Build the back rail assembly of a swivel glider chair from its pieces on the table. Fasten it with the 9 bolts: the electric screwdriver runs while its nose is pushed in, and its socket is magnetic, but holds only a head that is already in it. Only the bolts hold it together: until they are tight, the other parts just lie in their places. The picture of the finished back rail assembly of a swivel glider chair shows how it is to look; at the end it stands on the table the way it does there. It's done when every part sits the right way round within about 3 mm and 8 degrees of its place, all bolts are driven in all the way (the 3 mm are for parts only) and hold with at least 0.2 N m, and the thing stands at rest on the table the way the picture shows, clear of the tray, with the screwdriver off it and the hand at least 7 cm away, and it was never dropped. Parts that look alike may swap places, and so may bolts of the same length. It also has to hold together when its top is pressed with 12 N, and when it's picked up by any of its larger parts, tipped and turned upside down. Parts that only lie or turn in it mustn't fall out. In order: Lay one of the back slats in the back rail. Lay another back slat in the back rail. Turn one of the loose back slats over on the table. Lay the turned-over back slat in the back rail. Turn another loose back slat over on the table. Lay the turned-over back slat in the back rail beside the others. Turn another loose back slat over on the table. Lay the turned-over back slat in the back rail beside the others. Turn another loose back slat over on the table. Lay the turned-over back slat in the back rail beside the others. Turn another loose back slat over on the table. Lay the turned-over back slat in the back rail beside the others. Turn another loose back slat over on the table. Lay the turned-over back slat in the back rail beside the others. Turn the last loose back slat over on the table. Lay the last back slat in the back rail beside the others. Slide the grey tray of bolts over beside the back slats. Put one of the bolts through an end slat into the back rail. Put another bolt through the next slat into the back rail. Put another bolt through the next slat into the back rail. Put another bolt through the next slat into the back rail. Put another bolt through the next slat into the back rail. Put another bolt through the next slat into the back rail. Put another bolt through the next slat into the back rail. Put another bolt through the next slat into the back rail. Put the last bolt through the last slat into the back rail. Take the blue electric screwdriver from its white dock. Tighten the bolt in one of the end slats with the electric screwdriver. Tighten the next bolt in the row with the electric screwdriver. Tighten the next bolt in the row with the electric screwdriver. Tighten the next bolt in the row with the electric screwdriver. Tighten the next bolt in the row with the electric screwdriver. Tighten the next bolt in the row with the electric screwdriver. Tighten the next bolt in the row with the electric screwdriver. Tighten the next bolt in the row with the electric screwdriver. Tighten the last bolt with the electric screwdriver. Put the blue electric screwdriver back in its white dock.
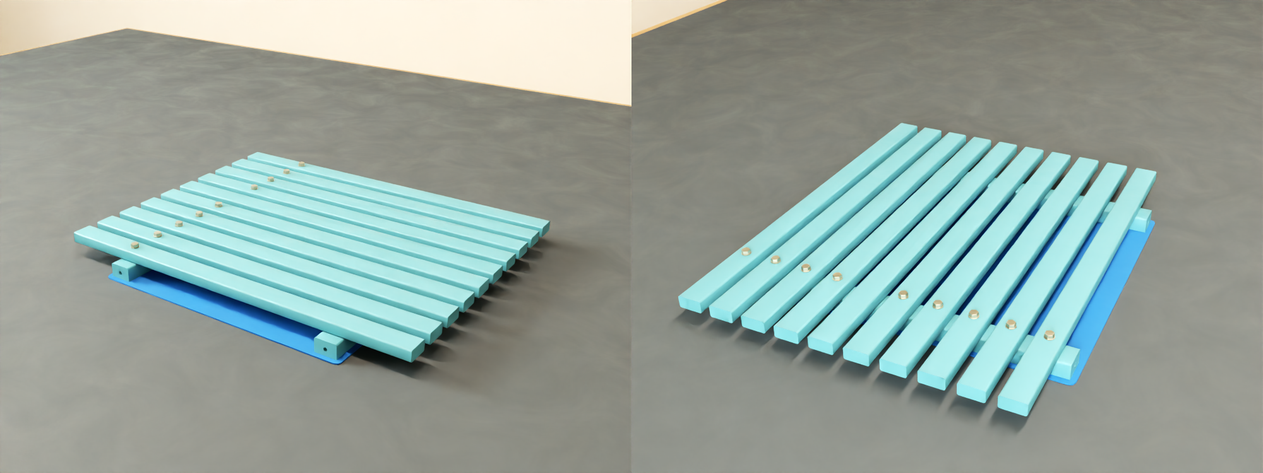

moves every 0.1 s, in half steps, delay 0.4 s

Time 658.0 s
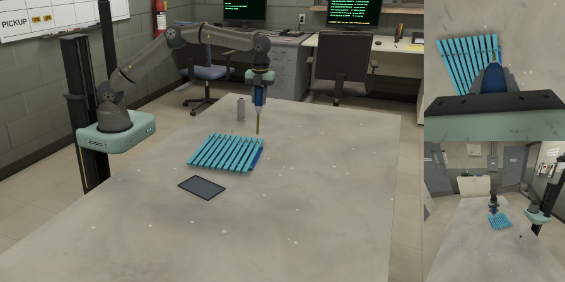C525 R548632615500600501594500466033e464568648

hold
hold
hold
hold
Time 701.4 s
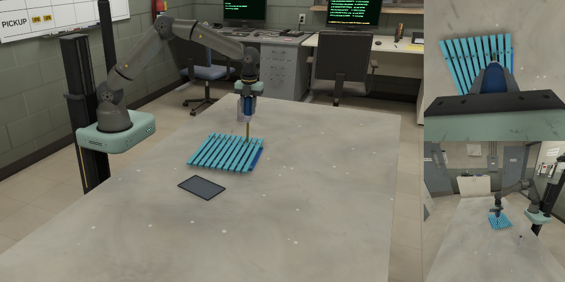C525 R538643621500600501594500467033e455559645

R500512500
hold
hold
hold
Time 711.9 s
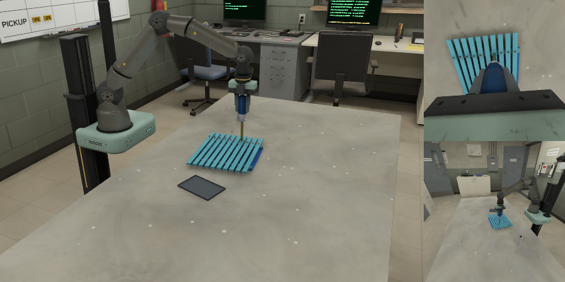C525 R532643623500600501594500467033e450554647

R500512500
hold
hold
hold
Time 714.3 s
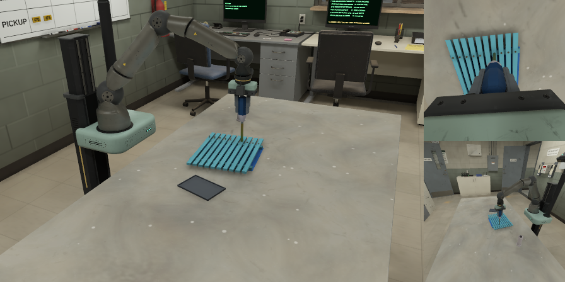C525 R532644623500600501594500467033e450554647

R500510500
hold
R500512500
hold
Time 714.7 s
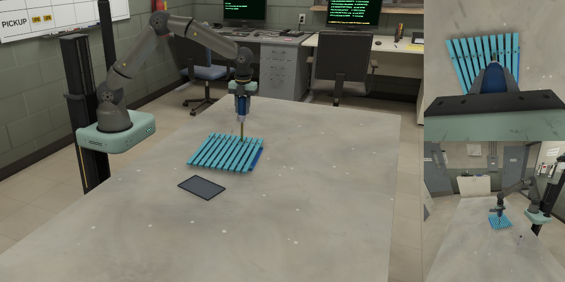C525 R532644623500600501594500467033e450554647

hold
hold
hold
hold
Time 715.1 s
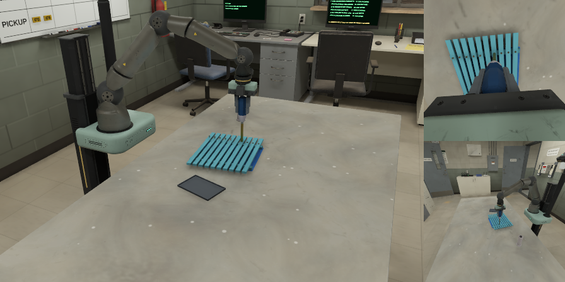C525 R532644623500600501594500467033e450554647

hold
hold
hold
R500512500
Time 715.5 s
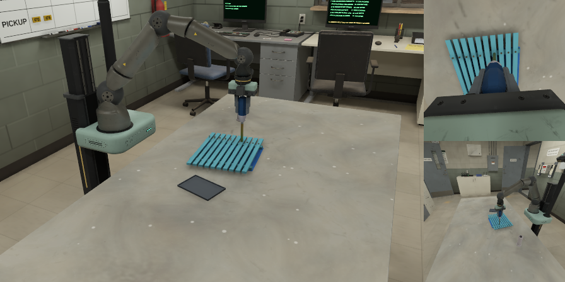C525 R532644623500600501594500467033e450555647

hold
hold
R500510500
hold
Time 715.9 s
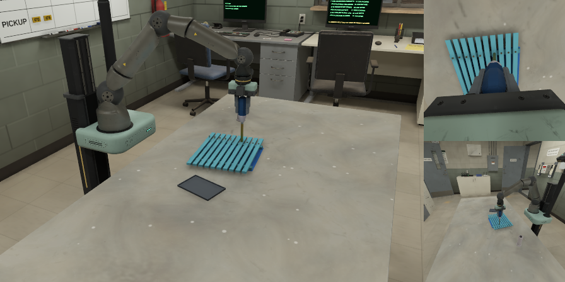C525 R532644623500600501594500467033e450555647

hold
hold
hold
R500512500
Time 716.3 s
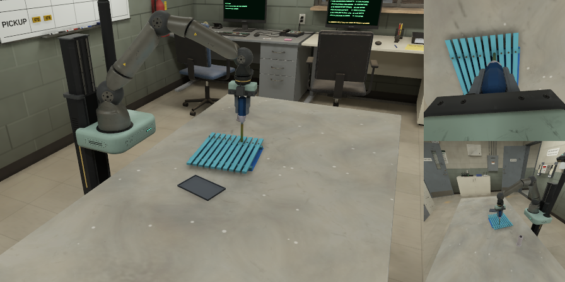C525 R532644623500600501594500467033e450555647

hold
hold
hold
hold
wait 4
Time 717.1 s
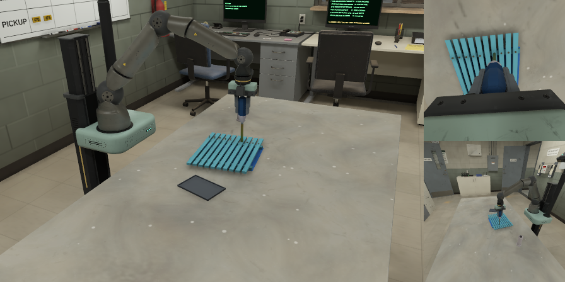C525 R532644623500600501594500467033e450555647

hold
hold
hold
hold
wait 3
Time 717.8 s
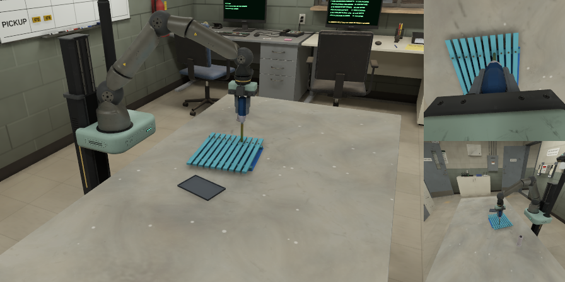C525 R532644623500600501594500467033e450555647

hold
hold
hold
hold
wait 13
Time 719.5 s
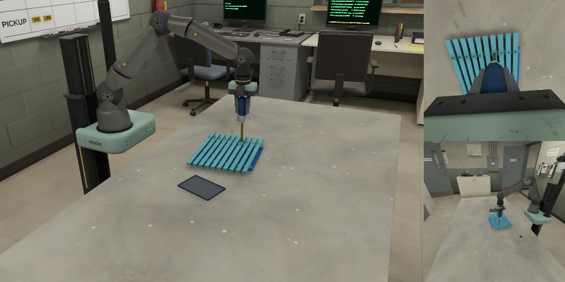C525 R532644623500600501594500467033e450555647

hold
hold
hold
hold
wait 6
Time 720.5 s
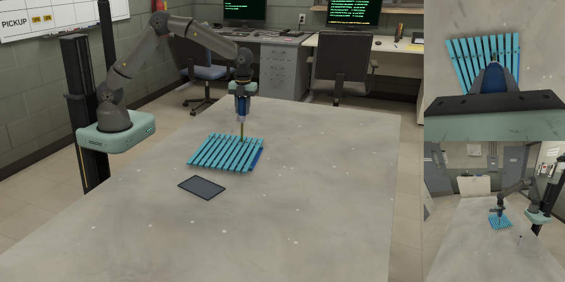C525 R532644623500600501594500467033e450555647

hold
hold
hold
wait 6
R500508500
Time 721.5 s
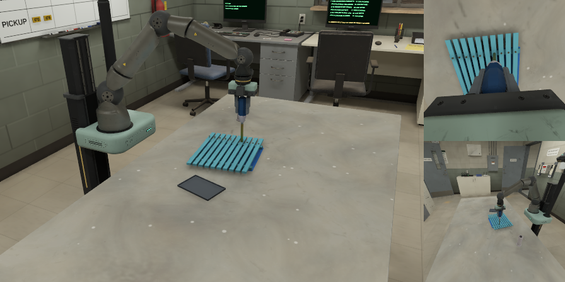C525 R532644623500600501594500467033e450555647

R500500500
R498486501
R498474501
R492468503
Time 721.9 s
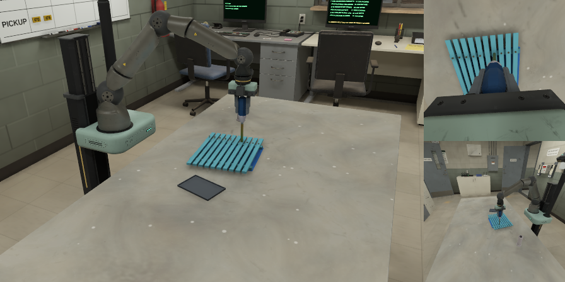C525 R532644623500600501594500467033e450555647

R477476506
R462490511
R455494516
R460498515
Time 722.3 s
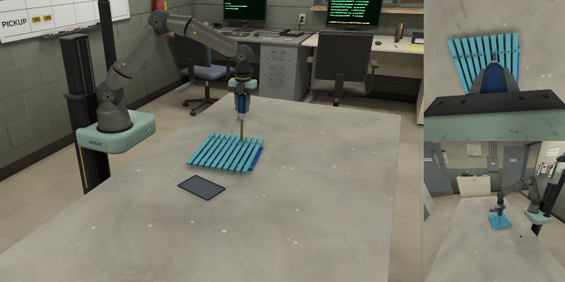C525 R532640623500600501594500467033e449554647

R471506510
R483510504
R492504503
hold
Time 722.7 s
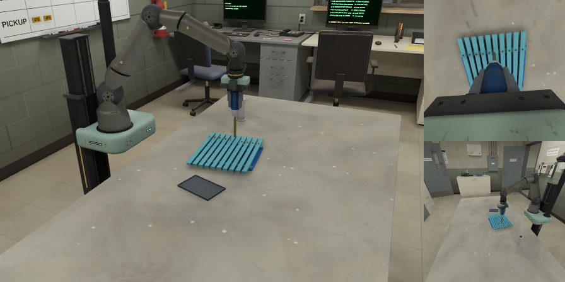C525 R523638626500600501594500467033e443549648

hold
hold
hold
hold
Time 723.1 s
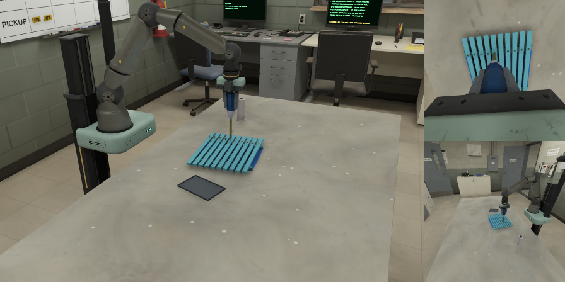C525 R520640627500600501594500467033e439547649

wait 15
R500500500
R500502500
R500504500
R500506500
R500506500
R500506500
R500506500
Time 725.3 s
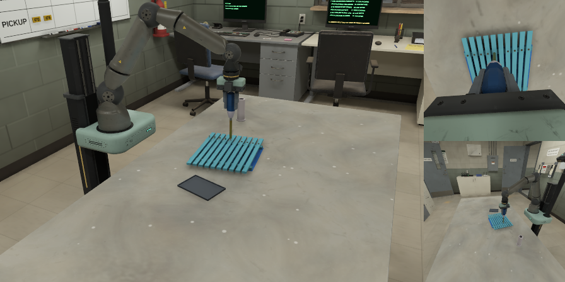C525 R520641627500600501594500467033e440547649

R500508500
R500508500
hold
R500502500
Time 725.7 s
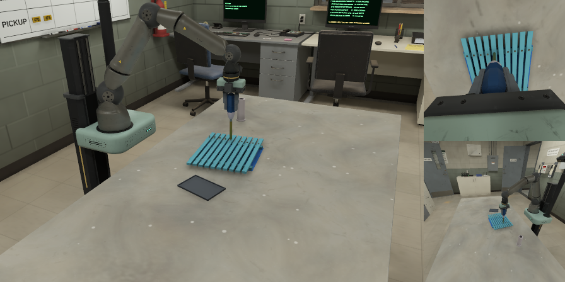C525 R520642627500600501594500467033e440547649

R500498500
hold
hold
hold
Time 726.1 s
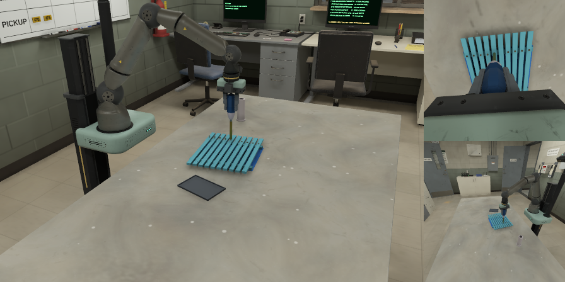C525 R520642627500600501594500467033e441547649

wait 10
R500506500
hold
R500506500
R500508500
hold
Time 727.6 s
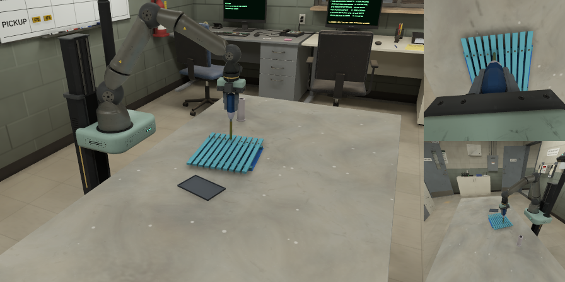C525 R520642627500600501594500467033e440547649

R500508500
hold
R500508500
R500510500
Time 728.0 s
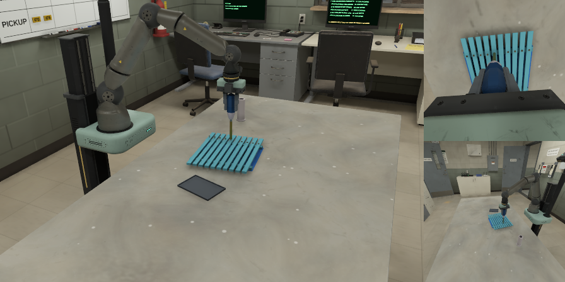C525 R520642627500600501594500467033e441547649

hold
hold
hold
R500510500
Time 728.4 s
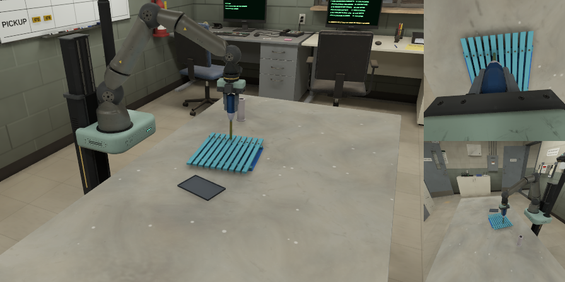C525 R520642627500600501594500467033e441547649

hold
hold
hold
hold
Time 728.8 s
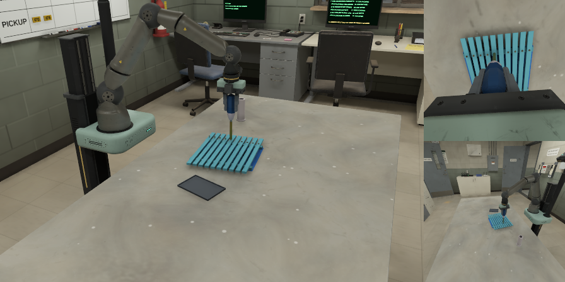C525 R520643627500600501594500467033e441547649

hold
R500510500
hold
hold
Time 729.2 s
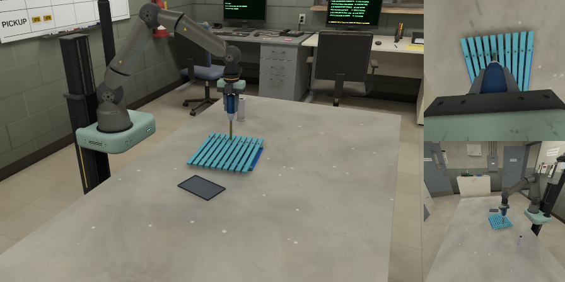C525 R520643627500600501594500467033e441547649

hold
hold
R500510500
hold
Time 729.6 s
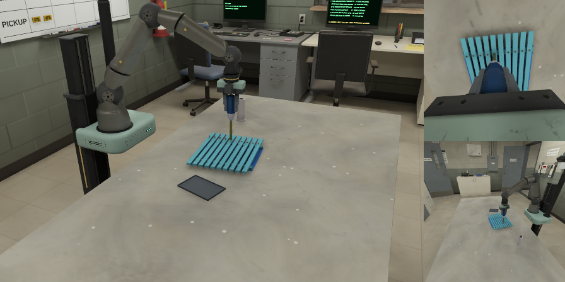C525 R520643627500600501594500467033e441547649

hold
hold
hold
R500510500
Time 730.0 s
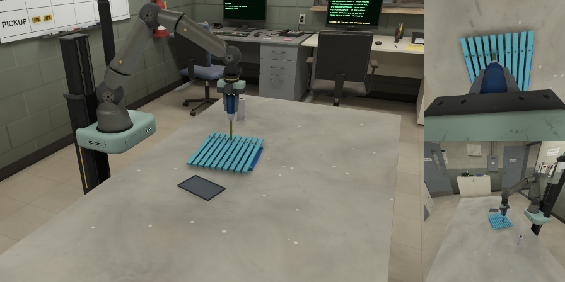C525 R520643627500600501594500467033e441547649

hold
R500510500
hold
R500512500
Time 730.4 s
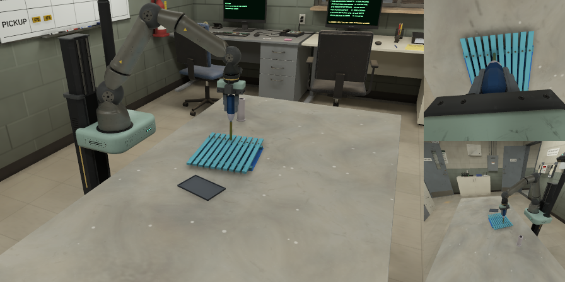C525 R520643627500600501594500467033e441547649

R500510500
hold
hold
R500510500
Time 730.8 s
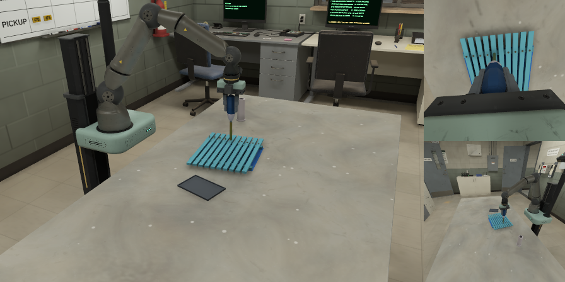C525 R520643627500600501594500467033e441547649

hold
hold
R500510500
hold
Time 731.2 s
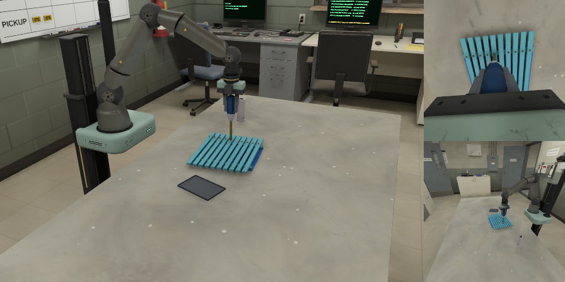C525 R520644627500600501594500467033e441547649

R500512500
hold
hold
hold
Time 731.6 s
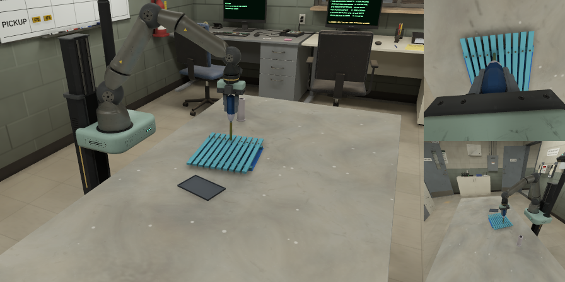C525 R520644627500600501594500467033e441548649

hold
hold
hold
hold
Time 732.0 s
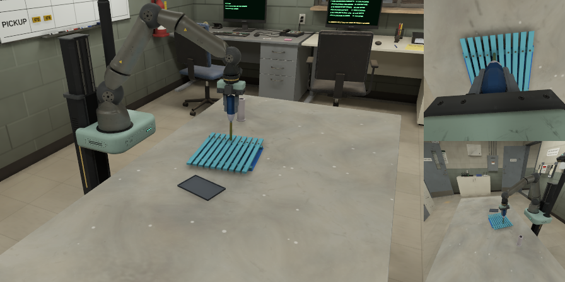C525 R520644627500600501594500467033e441548649

hold
hold
R500510500
hold
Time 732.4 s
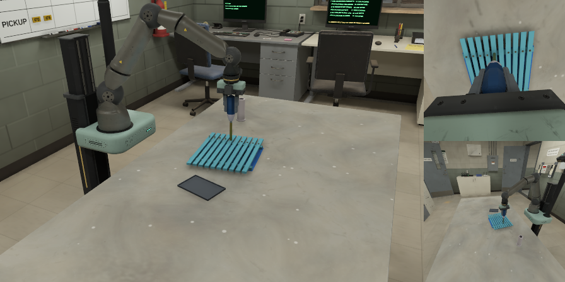C525 R520644627500600501594500467033e441548649

hold
hold
hold
hold
